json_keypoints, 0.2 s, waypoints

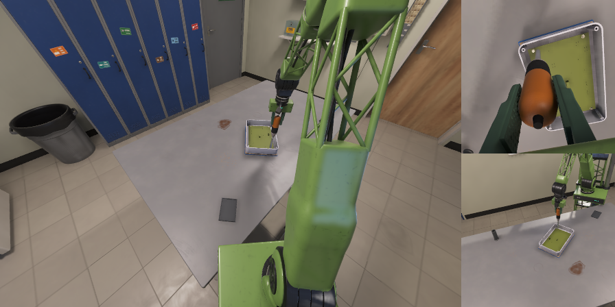R 734 -115 225, 0 -1 -100, 17 99 -1, 36. Base. Head -4 46. Camera 21 189 745, 69 -5 -72, -7 -100 0
{"arm": {"points": [733.7, -114.0, 344.6, 728.9, -142.3, 224.8, 738.4, -87.4, 224.4]}, "base": [0.0, 0.0, 0.000], "head": [-0.069, 0.803]}

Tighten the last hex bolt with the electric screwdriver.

{"arm": {"points": [741.4, -74.4, 348.6, 740.2, -85.2, 228.7, 742.5, -65.3, 228.5]}, "base": [0.1, -0.1, 0.000]}
